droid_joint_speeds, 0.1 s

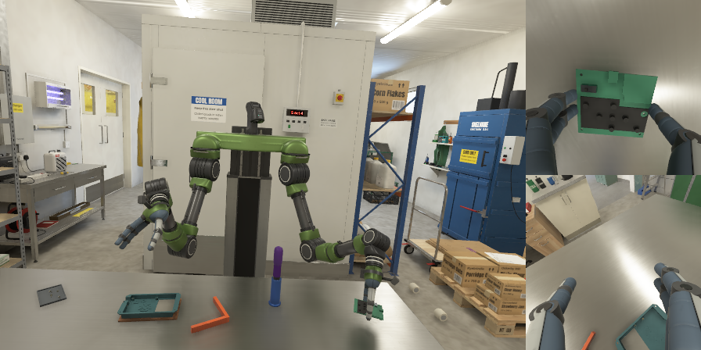R joints 17 26 129 37 -92 108, 642 -330 1059, 74 -26 -61, -45 -88 -16, 112, tips 0 -63 149, 12 66 150, -12 66 150. L joints 33 23 101 35 -94 137, 573 449 824, 7 -3 -100, 92 -38 8, 95, tips 0 57 146, 12 -56 147, -12 -56 147. Torso joints 470. Base. Camera 1473 0 1433, -98 5 -17, 4 100 6

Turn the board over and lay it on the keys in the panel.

[-0.14, 0.27, -0.36, 0.46, -0.28, 0.90, 0.23, 0.000, 0.000, 0.000, 0.000, 0.000, 0.000, 0.000, 0.000, 0.000, 0.05, -0.27, 0.34, 0.70, 0.21, -0.20, 0.36, 0.000, 0.000, 0.000, 0.000, 0.000, 0.000, 0.000, 0.000, 0.000, 0.000, 0.000, 0.000, 0.00]
